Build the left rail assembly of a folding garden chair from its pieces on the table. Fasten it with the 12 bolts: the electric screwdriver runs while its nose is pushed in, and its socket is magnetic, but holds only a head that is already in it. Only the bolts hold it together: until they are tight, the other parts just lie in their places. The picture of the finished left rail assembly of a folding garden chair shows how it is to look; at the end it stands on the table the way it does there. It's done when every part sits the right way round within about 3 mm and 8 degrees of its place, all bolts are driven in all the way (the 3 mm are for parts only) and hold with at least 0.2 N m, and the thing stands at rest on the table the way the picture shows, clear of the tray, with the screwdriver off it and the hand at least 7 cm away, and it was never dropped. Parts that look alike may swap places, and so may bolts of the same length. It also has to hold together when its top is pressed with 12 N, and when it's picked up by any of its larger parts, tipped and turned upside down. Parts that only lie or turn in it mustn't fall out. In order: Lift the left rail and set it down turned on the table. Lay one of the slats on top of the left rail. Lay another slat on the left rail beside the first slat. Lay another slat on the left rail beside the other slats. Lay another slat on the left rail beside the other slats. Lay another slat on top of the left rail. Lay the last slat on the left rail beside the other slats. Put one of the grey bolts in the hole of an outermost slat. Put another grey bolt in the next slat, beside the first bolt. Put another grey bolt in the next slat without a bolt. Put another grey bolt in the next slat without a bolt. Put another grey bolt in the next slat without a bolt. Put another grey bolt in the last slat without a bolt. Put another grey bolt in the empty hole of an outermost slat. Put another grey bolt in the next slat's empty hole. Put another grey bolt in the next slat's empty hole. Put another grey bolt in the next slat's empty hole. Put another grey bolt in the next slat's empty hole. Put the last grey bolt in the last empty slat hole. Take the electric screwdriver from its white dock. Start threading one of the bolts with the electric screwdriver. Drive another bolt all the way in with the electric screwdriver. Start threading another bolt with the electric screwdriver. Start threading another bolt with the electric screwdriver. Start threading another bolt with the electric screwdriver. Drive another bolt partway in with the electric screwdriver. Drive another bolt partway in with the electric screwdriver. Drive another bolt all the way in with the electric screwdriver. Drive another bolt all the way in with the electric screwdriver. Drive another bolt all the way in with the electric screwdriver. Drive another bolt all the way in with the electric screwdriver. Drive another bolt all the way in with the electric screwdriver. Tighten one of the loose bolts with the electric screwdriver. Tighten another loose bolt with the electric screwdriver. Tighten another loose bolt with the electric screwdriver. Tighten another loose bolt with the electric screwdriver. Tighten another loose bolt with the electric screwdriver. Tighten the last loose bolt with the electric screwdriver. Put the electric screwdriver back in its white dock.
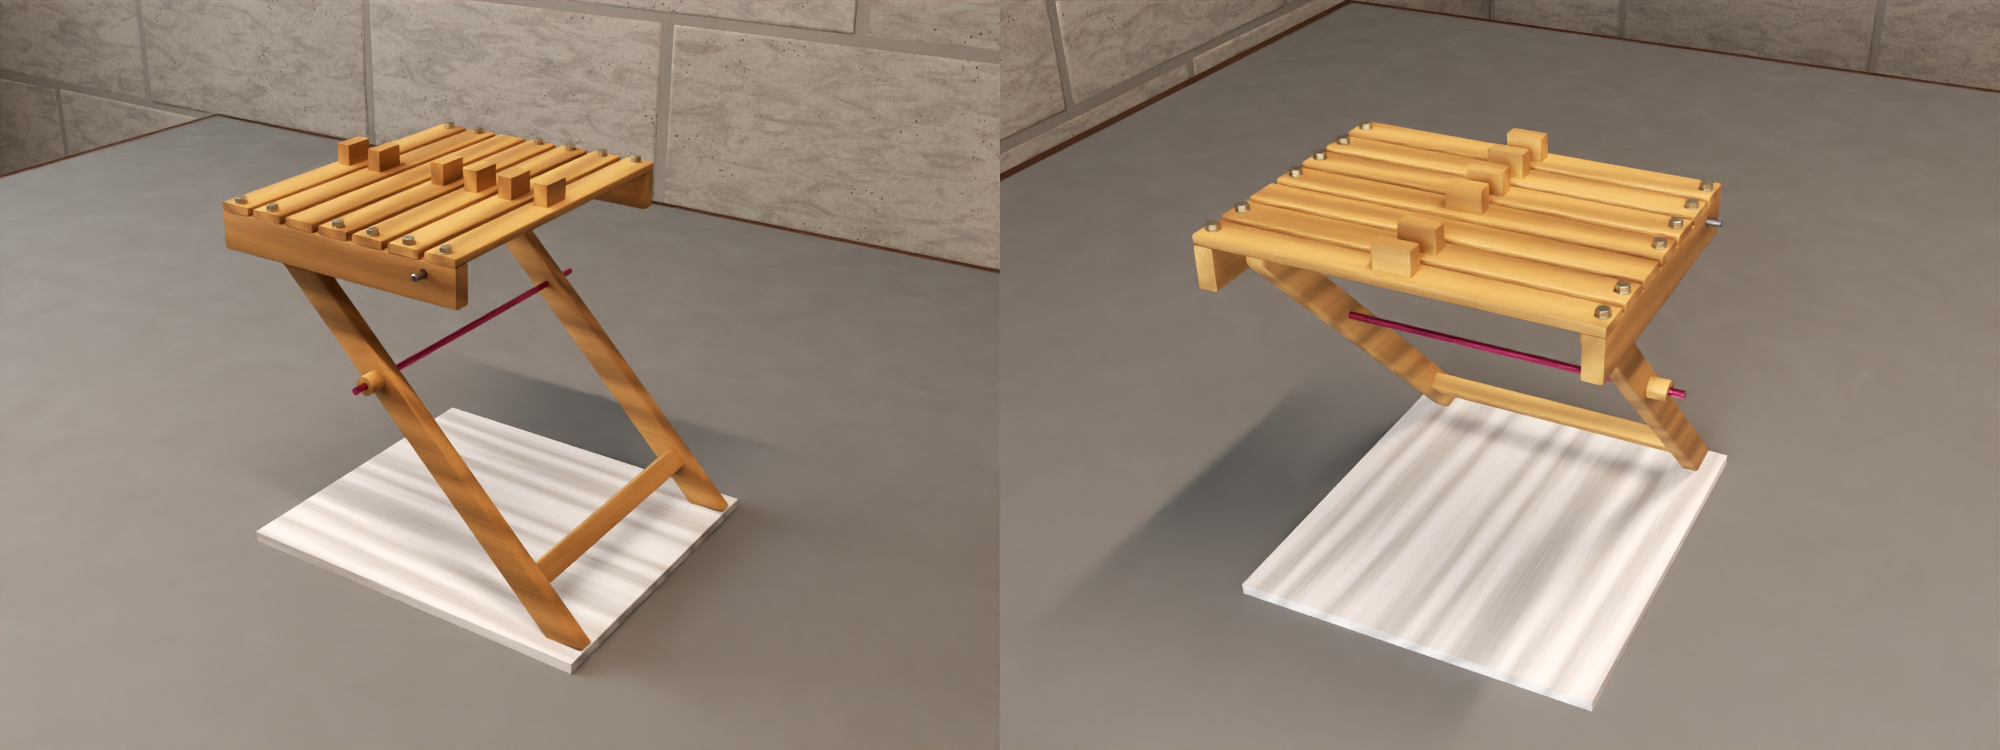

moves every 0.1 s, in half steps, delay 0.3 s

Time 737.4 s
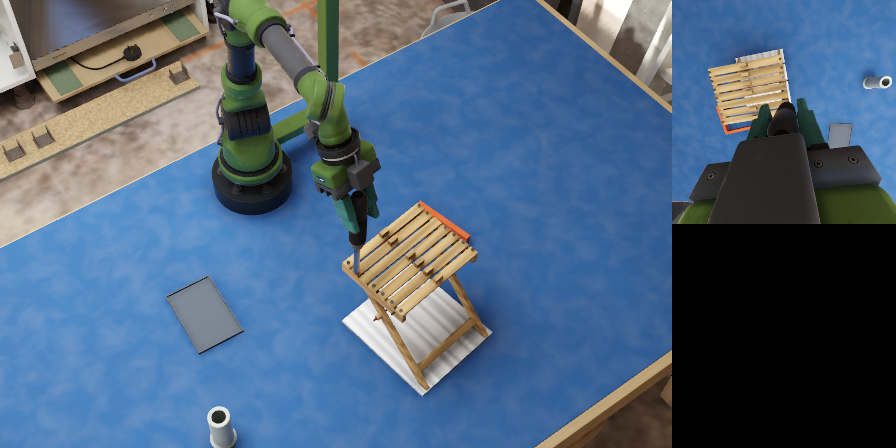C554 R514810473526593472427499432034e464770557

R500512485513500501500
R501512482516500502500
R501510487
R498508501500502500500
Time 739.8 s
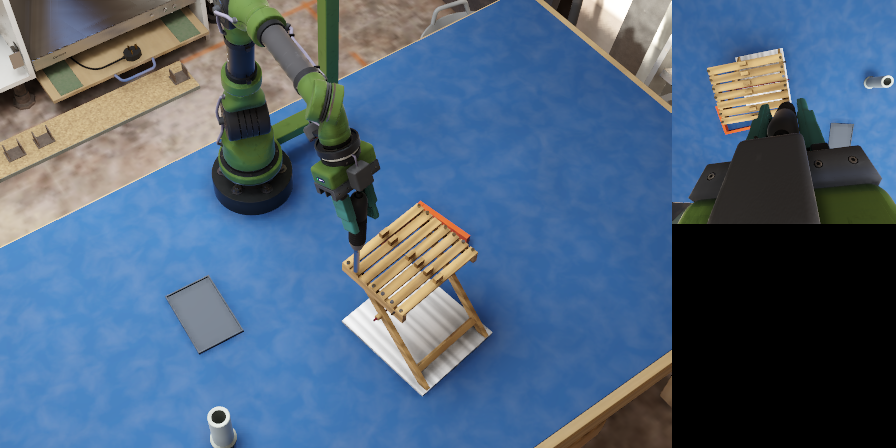C554 R514811474526592472427499432034e464769558

hold
hold
R500504500
R500500500500500500500
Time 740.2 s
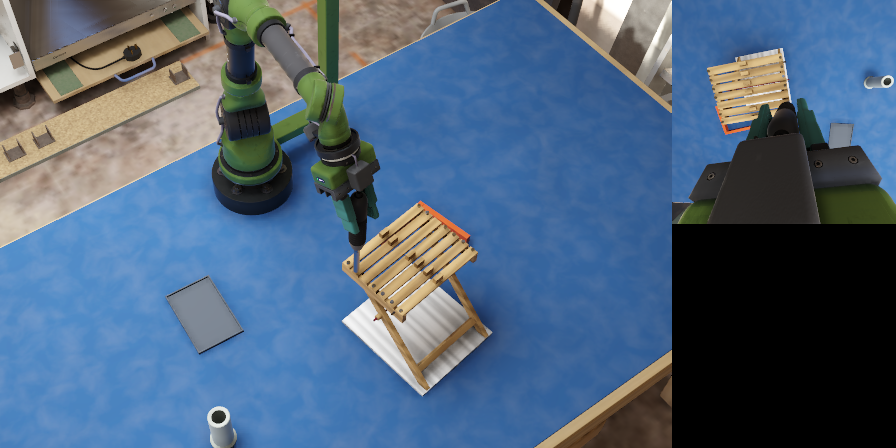C554 R514811474526592472427499432034e464769558

R505498507495500504500
R518500516489500514500
R528502525481500521500
R533506531476500526500
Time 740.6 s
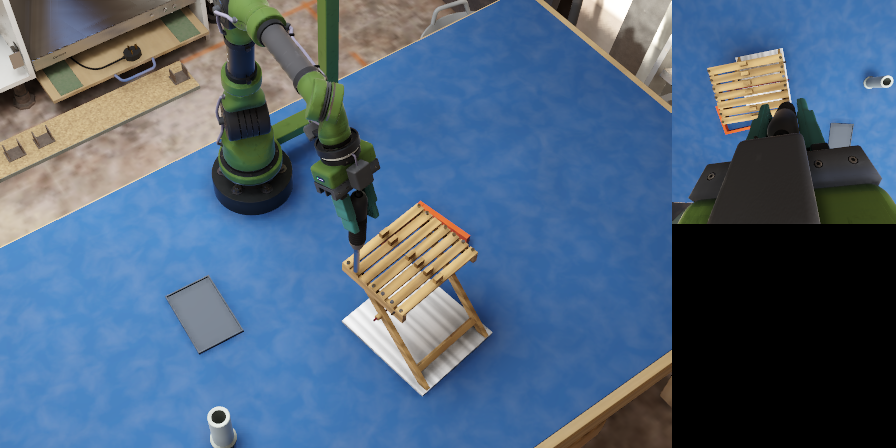C554 R514811474526592471427499432034e464769558

R535510535475500528500
R537514534473500529500
R533518531477500527500
R529518527480500524500
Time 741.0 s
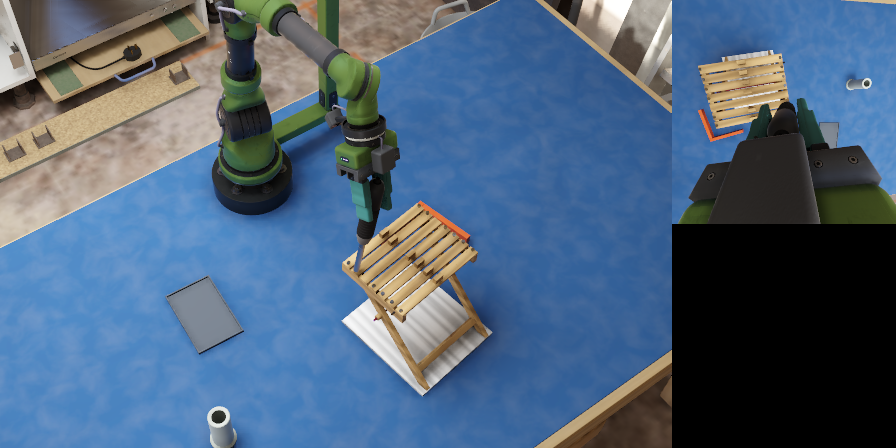C554 R521811480510590457429477434034e464769562

R522512521486500517500
R512506512492500508500
R505498507499500503500
R503492503
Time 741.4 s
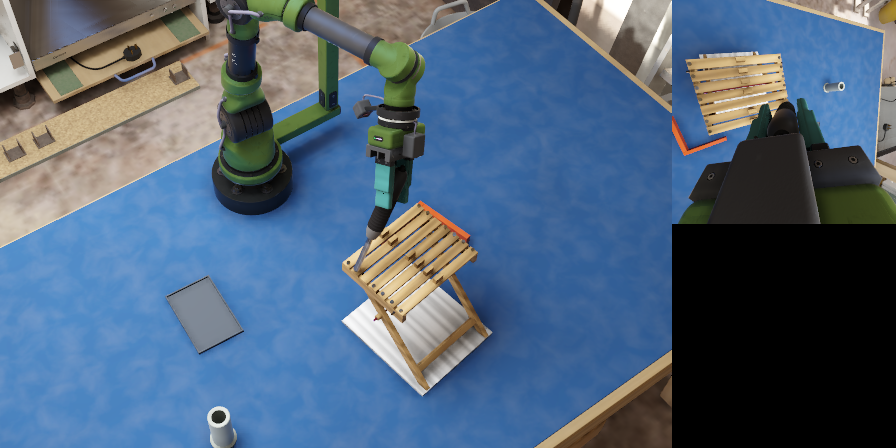C554 R527814486494581442436452440034e466769562

R497482497503500497500
R486474493507500491500
R476472489513500485500
R470472487518500481500
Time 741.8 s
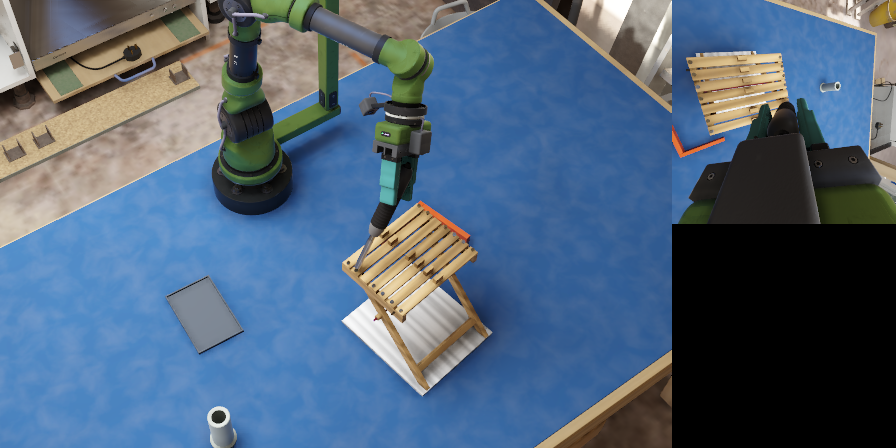C554 R529814488492580441437450441034e467769561

R468476486521500478500
R463478486522500475500
R462484484522500475500
R463490486520500476500
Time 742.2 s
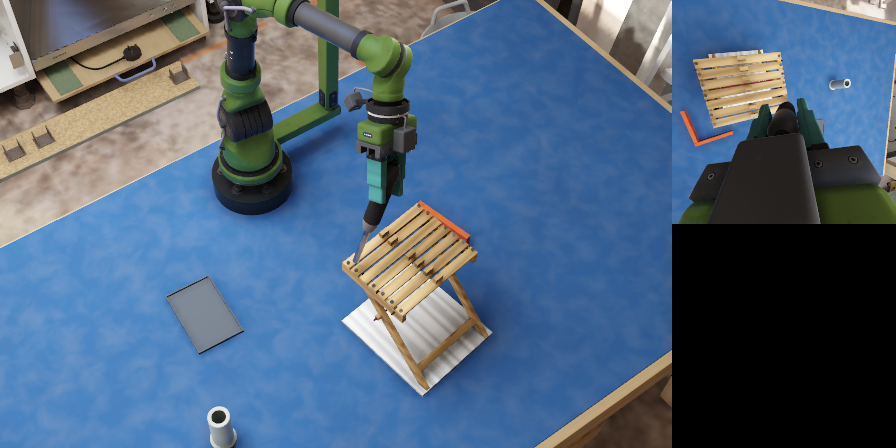C554 R523809485502587450432465436034e464769564

R468496488519500479500
R475498487516500482500
R483500490510500489500
R492504497
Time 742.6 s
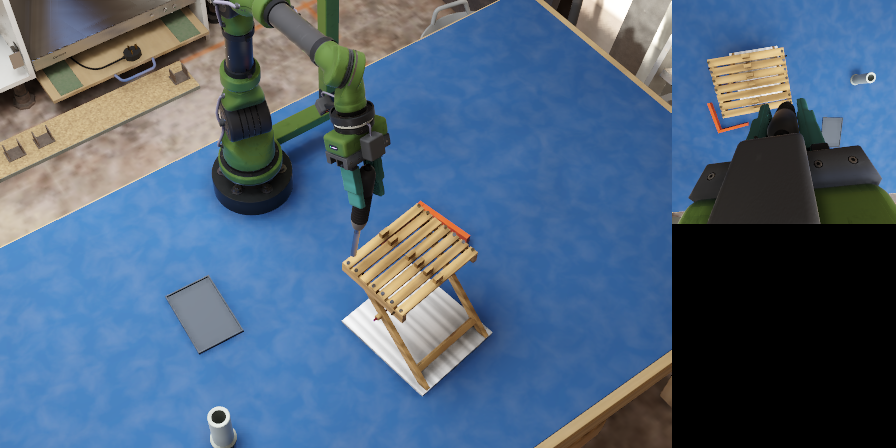C554 R516806482519592465427489432034e462769565

R498506501
R500504500
R500502500502500499500
hold
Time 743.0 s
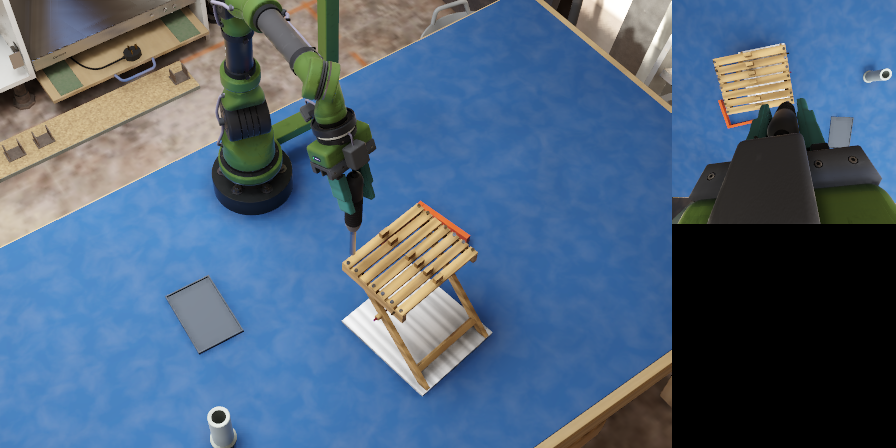C554 R513807481525592471427498432034e462769564

hold
hold
hold
hold
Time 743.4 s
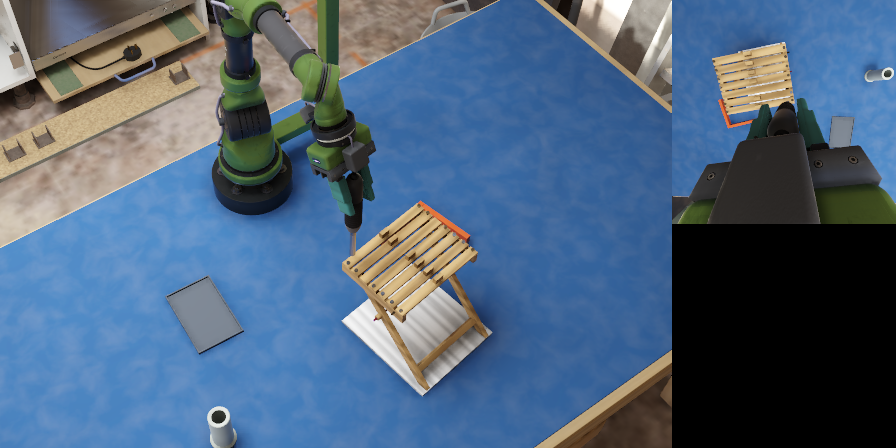C554 R513807481525592472427499432034e462769564

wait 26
R498500494
R494502492
R493502490
R494502492
R494502492
R495502493
R498502496
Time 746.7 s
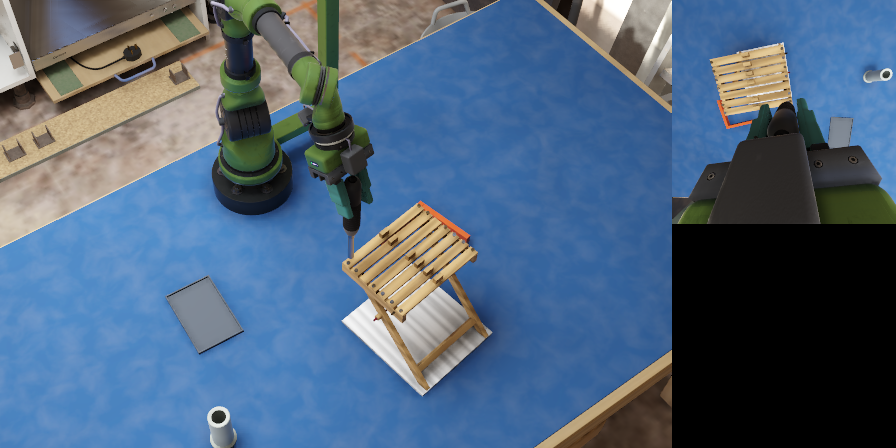C554 R512808479525592472427499432034e462769563

R500504500
hold
R500502500
R500502500
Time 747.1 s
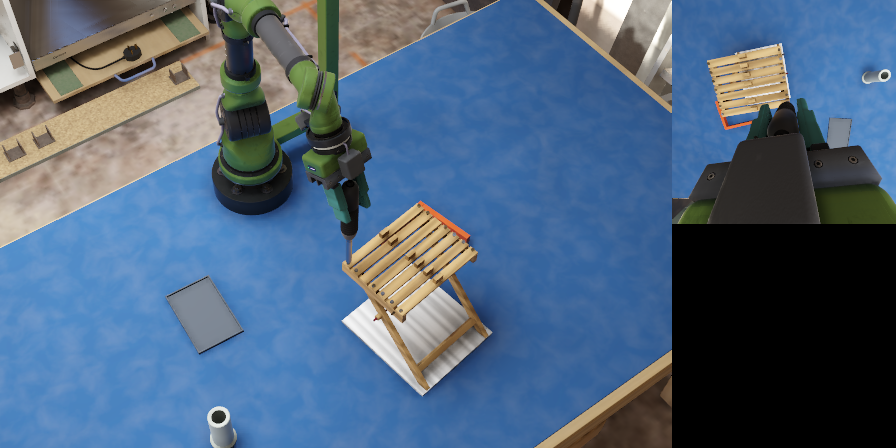C554 R511809478525592472427499432034e462769562

R500504500
R500504500
R500506500
R500508500
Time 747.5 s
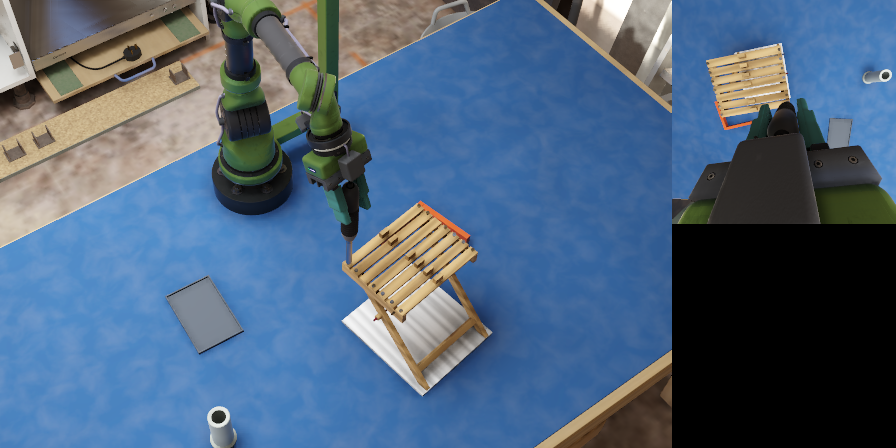C554 R511809478525592472427499432034e462769563

R500510500
R505510496504500505500
R511512491508500509500
R514512487509500511500
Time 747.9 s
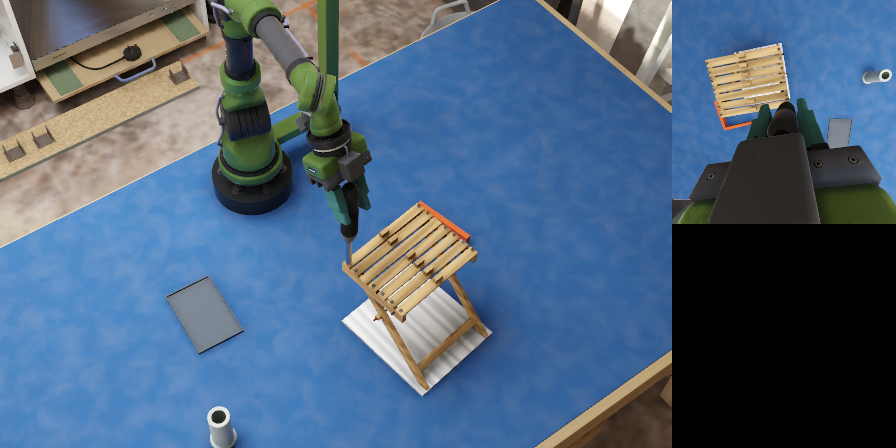C554 R511810478525592471427499432034e462769563

R511512491508500509500
R502510499503500501500
R490506507495500493500
R485502511491500489500
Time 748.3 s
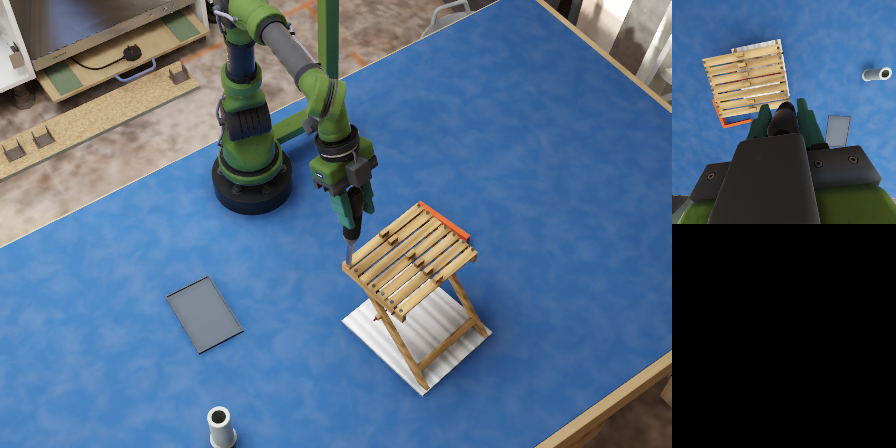C554 R513811476520595475427498432034e464770558

R486504513493500490500
R491506508495502493500
R495508504
hold
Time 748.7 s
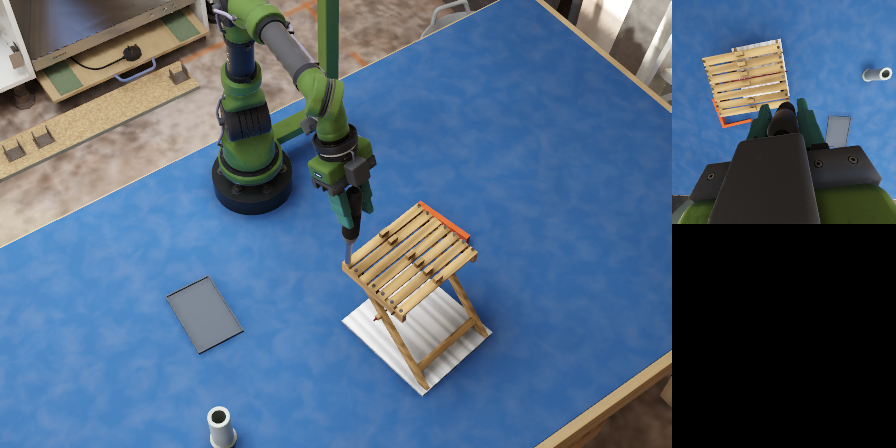C554 R512811477523594474428498431034e463769560

R499508498
hold
hold
hold
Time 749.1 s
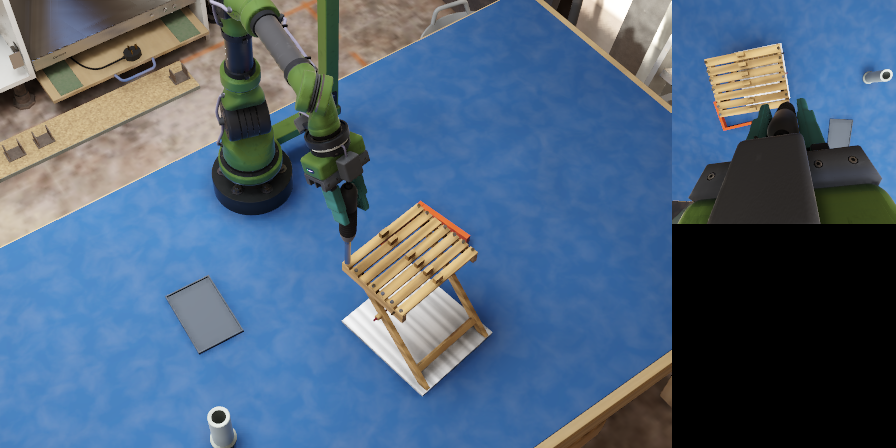C554 R510811478526592471427499432034e462769564

R500506500
hold
hold
hold
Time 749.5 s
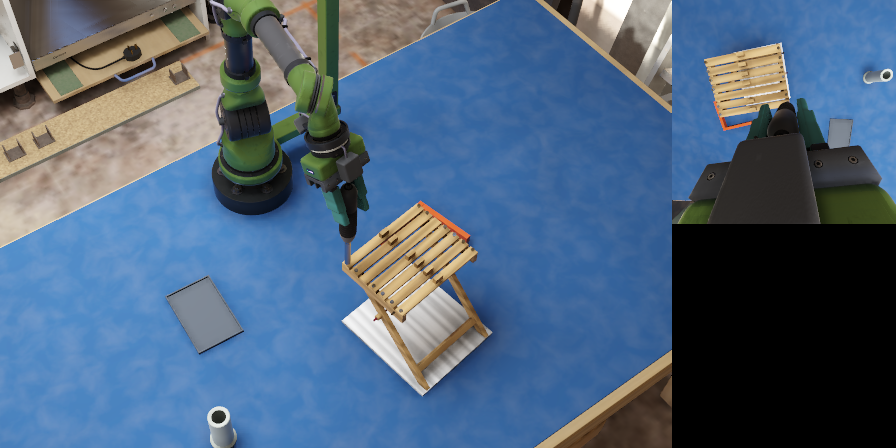C554 R510811478526592471427499432034e462769564

hold
hold
hold
hold
